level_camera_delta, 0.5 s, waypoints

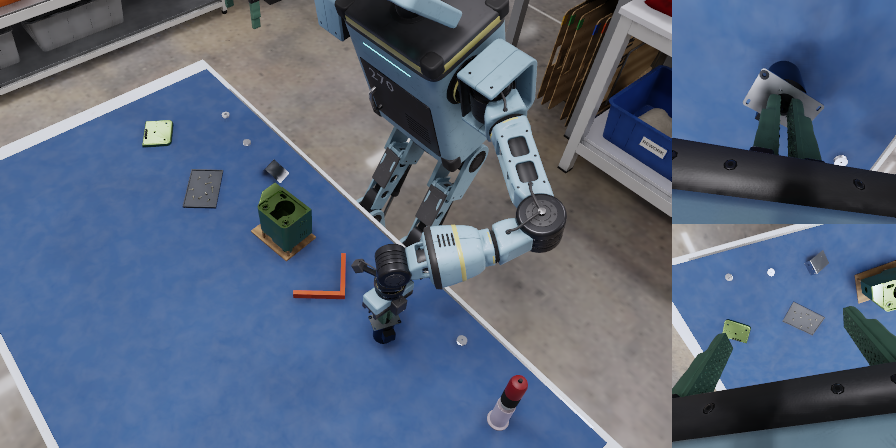R -227 851 1356, 0 100 0, 63 0 -78, 110. L 124 1239 717, 0 100 1, 79 0 62, 9. Base. Camera 1329, 1 78 63, 100 -1 0

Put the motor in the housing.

L499483502500501500491 B500500500
